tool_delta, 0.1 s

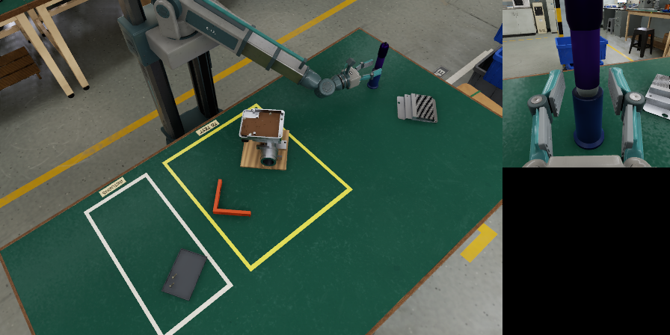R 451 1077 1174, 91 -8 40, 40 -1 -92, 48. Base. Camera 1185, -4 84 55, 100 5 0

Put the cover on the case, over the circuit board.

R521506470502498499500
